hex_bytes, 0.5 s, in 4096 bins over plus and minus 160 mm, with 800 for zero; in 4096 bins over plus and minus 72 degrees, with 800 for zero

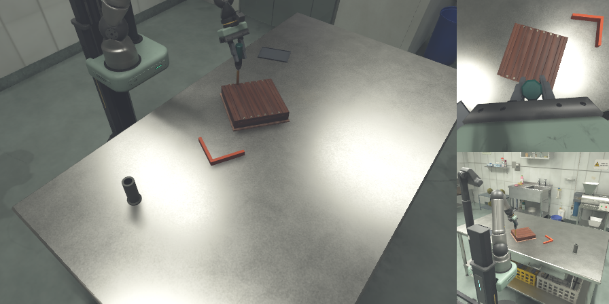R 49 746 1157, 29 87 -40, -81 0 -59, 28. Base. Camera 933, 0 75 66, 100 0 0

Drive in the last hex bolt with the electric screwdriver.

80C6D47EB7137FC77CFFF800800800
